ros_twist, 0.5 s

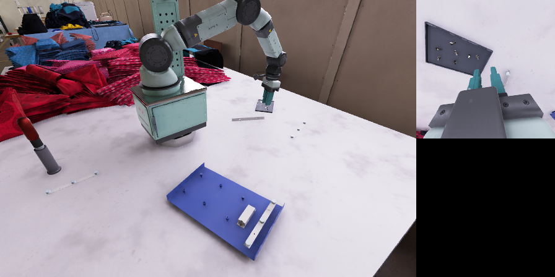R 89 515 61, 0 -12 -99, 96 -29 4, 24. Camera 772 -308 553, -69 44 -58, 56 83 -3

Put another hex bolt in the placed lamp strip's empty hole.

twist: {linear: {x: -0.080, y: 0.081, z: -0.046}, angular: {x: -0.04, y: 0.07, z: 0.58}}
gripper: {position: 0.024}
